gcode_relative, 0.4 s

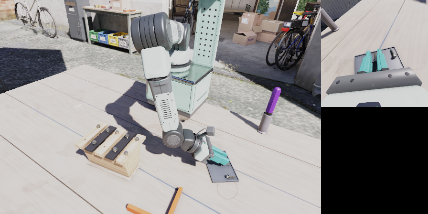R 233 331 40, -46 74 -50, 85 53 0, 18. Camera 817 419 596, -72 -45 -53, -55 84 2

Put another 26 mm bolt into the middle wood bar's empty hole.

G91 G1 X0.0 Y-0.1 Z-3.0
